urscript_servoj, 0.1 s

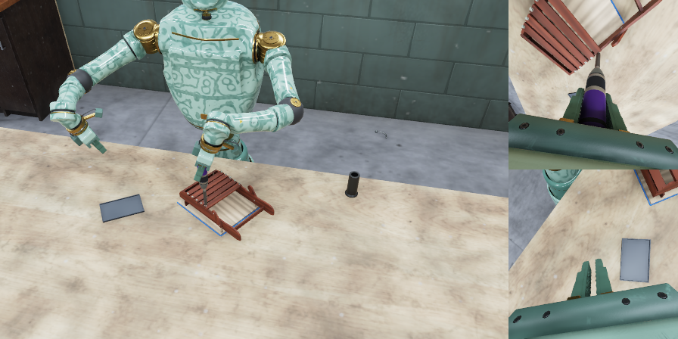R joints 68 46 -50 81 148 -145 131, 482 -293 191, -32 27 -91, 65 76 0, 9. L joints 79 27 -62 79 117 -107 -4, 572 103 221, 3 -35 -94, 100 8 0, 32. Torso joints 314. Base. Camera 1659 533 1214, -74 -17 -65, -22 98 0
servoj([1.1815, 0.7948, -0.8813, 1.4177, 2.5886, -2.5226, 2.2880]) # right
rq_move(233) # right
servoj([1.3856, 0.4663, -1.0849, 1.3814, 2.0395, -1.8722, -0.0709]) # left
rq_move(182) # left
set_torso([0.314])
set_base([0.000, 0.000, 0.0000])

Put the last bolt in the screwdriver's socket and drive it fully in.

rq_move(232) # right
servoj([1.3826, 0.4652, -1.0854, 1.3820, 2.0352, -1.8696, -0.0715]) # left
rq_move(254) # left
